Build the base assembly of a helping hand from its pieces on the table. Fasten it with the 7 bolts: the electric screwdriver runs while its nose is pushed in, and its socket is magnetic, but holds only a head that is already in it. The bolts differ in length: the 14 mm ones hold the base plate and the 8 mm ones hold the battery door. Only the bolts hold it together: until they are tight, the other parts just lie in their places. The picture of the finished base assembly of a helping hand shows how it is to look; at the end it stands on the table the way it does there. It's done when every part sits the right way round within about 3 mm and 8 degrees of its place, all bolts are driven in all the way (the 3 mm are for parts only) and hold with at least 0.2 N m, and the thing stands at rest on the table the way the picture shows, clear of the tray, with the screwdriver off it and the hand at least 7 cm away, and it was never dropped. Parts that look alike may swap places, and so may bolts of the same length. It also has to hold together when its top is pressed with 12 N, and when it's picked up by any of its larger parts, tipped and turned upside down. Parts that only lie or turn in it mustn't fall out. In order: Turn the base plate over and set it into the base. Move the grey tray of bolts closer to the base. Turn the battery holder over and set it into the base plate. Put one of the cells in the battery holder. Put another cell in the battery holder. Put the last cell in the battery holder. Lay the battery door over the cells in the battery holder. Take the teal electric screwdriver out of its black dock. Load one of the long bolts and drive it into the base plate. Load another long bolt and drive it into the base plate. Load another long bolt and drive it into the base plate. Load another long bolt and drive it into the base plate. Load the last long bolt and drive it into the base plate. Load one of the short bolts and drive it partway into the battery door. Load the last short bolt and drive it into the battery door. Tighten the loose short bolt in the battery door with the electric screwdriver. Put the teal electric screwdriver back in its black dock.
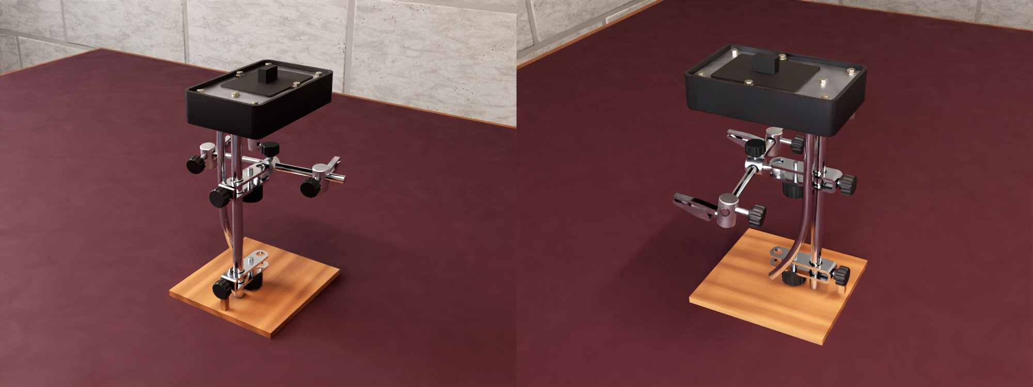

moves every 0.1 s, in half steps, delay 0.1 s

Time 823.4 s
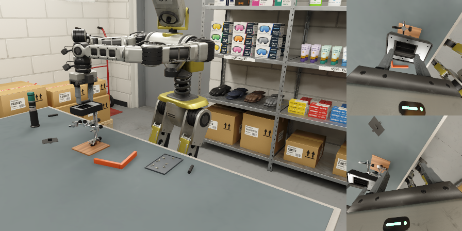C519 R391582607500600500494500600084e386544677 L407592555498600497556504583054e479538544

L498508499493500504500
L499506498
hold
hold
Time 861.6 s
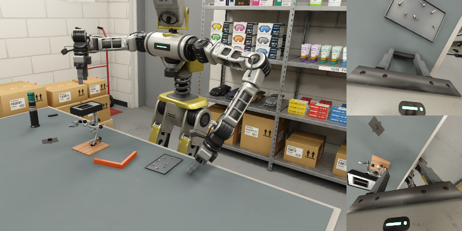C519 R391582607500600500494500600084e386544677 L520646510449584516530500595054e582545533

L500482500
L500466500
L500458500
L500462500
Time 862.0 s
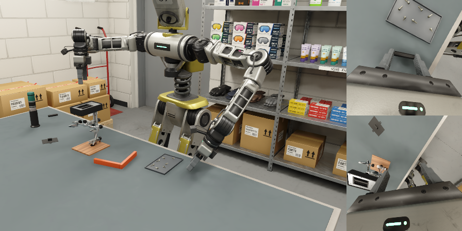C519 R391582607500600500494500600084e386544677 L520641510449584516530500595054e584543535

L500472500
hold
L500496500
hold
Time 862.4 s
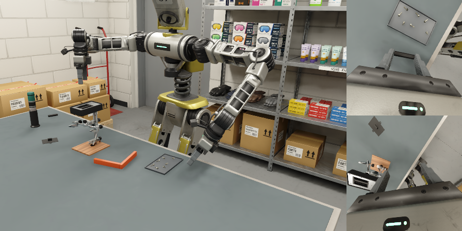C519 R391582607500600500494500600084e386544677 L520636510449584516531500595054e587540537

hold
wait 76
L498496501500498500500
L494490502501496498500
L483480507505490496500
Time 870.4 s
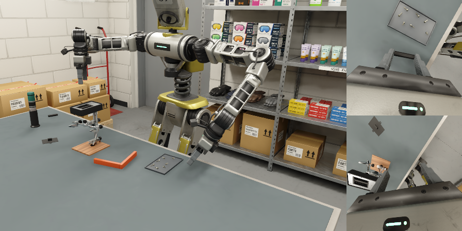C519 R391582607500600500494500600084e386544677 L520635510449584516530500596054e587540537

L469470513510480493500
L451464519517468487500
L435460526520458484500
L426458530522452483500
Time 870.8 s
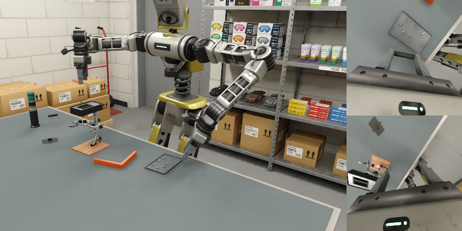C519 R391582607500600500494500600084e386544677 L512629513453587515512490599054e587539537

L422456532522448483500
L422458532523448481500
L420460532522446481500
L420460532520446482500
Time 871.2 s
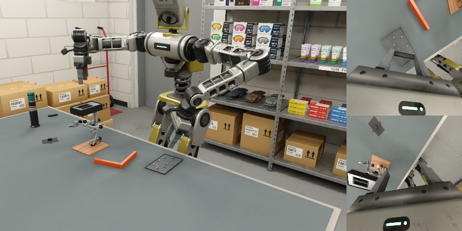C519 R391582607500600500494500600084e386544677 L495620520460591513474475593054e583542533

L418460533520446482500
L418462533518444484500e425518459
L418464533516444485500
L420464532516444483500
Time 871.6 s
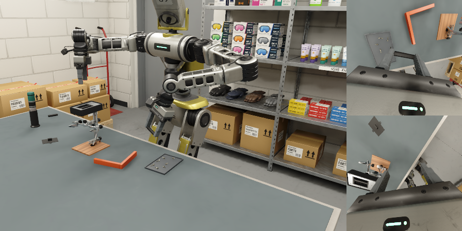C519 R391582607500600500494500600084e386545677 L478612527467594510437470571054e569547525

L418464535516444483500
L417466535514444483500
L416466533512444484500
L418466535511442486500
